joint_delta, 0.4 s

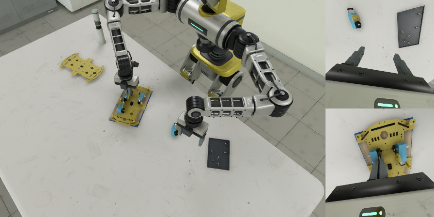R joints 94 30 -114 97 -89 68 33, 446 -118 806, 1 0 -100, -54 84 0, 2. L joints 87 64 -87 105 -91 91 -124, 430 310 897, 0 1 -100, -26 97 0, 83. Torso joints 357. Base. Camera 858 651 1822, -38 -46 -80, -76 65 -1

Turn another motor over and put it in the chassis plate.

R490497494494492492501515 L487496498501491489530500 T508 B500500500
